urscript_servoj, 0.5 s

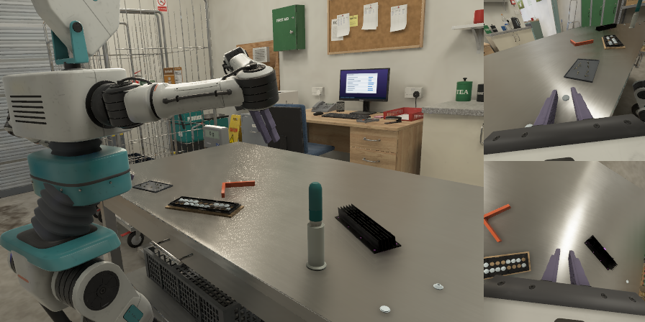R joints 100 67 -84 115 -103 99 48, 472 -367 251, 31 -22 -92, -9 -97 20, 22. L joints 37 72 -73 64 -8 60 -121, 471 392 19, 46 -78 -42, -86 -50 0, 34. Torso joints 336. Base. Camera -490 -983 472, 77 59 -25, 59 -80 -6
servoj([1.7373, 1.1739, -1.4652, 2.0122, -1.7936, 1.7272, 0.8436]) # right
rq_move(212) # right
servoj([0.6371, 1.2503, -1.2776, 1.1102, -0.1434, 1.0518, -2.1103]) # left
rq_move(187) # left
set_torso([0.336])
set_base([0.000, 0.000, 0.0000])

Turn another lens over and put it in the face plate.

servoj([1.7370, 1.1726, -1.4655, 2.0107, -1.7938, 1.7272, 0.8434]) # right
servoj([0.6306, 1.2366, -1.2768, 1.0930, -0.1422, 1.0548, -2.1184]) # left
set_base([0.000, 0.000, 0.0001])
